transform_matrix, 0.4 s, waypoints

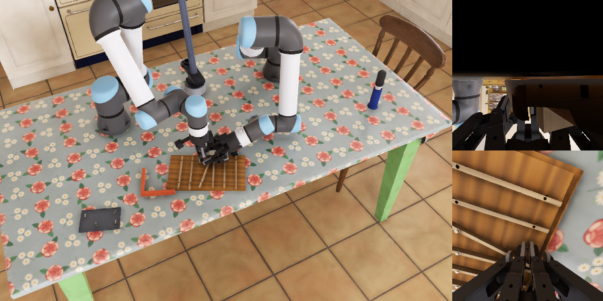R 449 -159 802, 1 1 -100, -99 14 -1, 4. L 452 -137 798, -13 -92 -37, 99 -14 1, 51. Camera 1603 -565 2151, -62 28 -73, 42 91 -1
right matrix: -0.143 -0.990 0.009 0.449 -0.990 0.143 0.007 -0.159 -0.008 -0.008 -1.000 0.802; gripper: 0.004
left matrix: 0.062 0.989 -0.131 0.452 0.369 -0.144 -0.918 -0.137 -0.927 0.008 -0.375 0.798; gripper: 0.051

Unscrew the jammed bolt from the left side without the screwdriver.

right matrix: -0.123 -0.992 0.002 0.449 -0.992 0.123 0.001 -0.158 -0.002 -0.002 -1.000 0.797; gripper: 0.000
left matrix: 0.055 0.992 -0.112 0.452 0.362 -0.124 -0.924 -0.137 -0.930 0.010 -0.366 0.797
